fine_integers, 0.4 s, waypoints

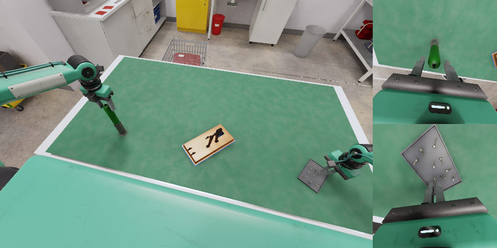R 508 -576 36, 0 -1 -100, 84 55 0, 7. L 502 489 230, 1 1 -100, 0 -100 -1, 52. Base. Camera 125 17 770, 56 13 -82, 23 -97 0
50814,-57560,3553,14958,27594,-83,661,50193,48858,23025,-31349,66,-94,5153,0,0,0

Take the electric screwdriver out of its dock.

50805,-57598,3559,14963,27595,-69,830,50014,49029,18480,-31346,70,-129,5152,-1,0,0
